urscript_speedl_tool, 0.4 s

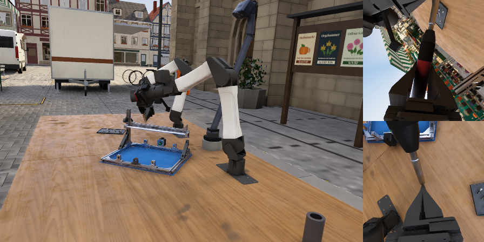R -179 315 1424, 9 84 -54, -99 12 2, 0. L -196 203 1321, -82 24 52, -28 63 -73, 31. Camera 408, 1 21 98, 100 -5 0

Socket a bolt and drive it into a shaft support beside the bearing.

speedl(in_tool([0.000, 0.000, 0.000, 0.00, 0.00, 0.00]), a=5) # right
rq_move(204) # right
speedl(in_tool([0.000, 0.000, 0.000, 0.00, 0.00, 0.00]), a=5) # left
rq_move(183) # left
